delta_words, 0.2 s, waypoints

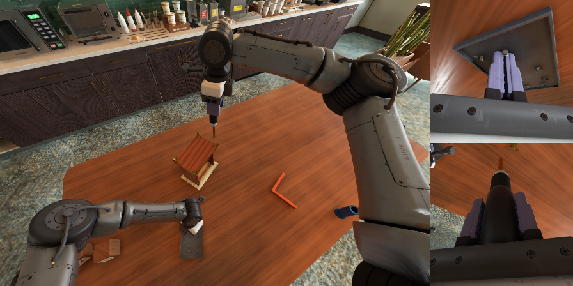R 2 305 365, -1 100 0, 28 0 96, 34. L -113 741 72, -15 97 -21, 82 0 -57, 1. Base. Head -27 54. Camera 761, 0 81 59, 100 0 0

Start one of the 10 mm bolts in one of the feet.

R up 1 close 34 L away 1 open 2 B500500500 E500500
